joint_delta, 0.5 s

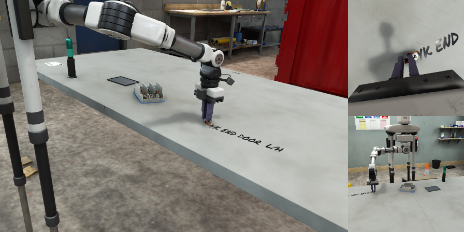R joints 85 92 -111 81 -84 69 4, 633 -429 783, 0 0 -100, -17 -98 0, 14. Torso joints 650. Base. Camera -193 -1081 1210, 65 65 -38, 72 -70 4

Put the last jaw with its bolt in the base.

R504505503506503503501486 B500500500
